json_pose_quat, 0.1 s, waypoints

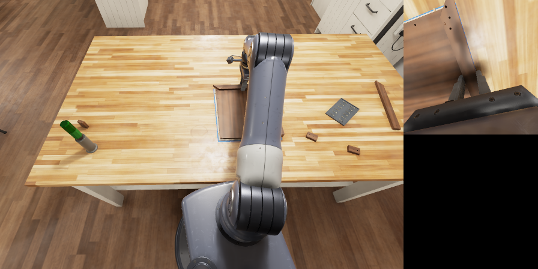R 647 -217 792, 0 1 -100, 98 -19 0, 28. Base. Camera 8 138 1481, 50 -11 -86, -22 -98 0
{"arm": {"position": [0.647, -0.217, 0.792], "rotation": [0.004, -0.770, -0.638, -0.002], "gripper": 0.028}, "base": [0.000, 0.000, 0.000]}

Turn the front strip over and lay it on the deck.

{"arm": {"position": [0.648, -0.217, 0.790], "rotation": [0.001, -0.772, -0.636, -0.003], "gripper": 0.018}}
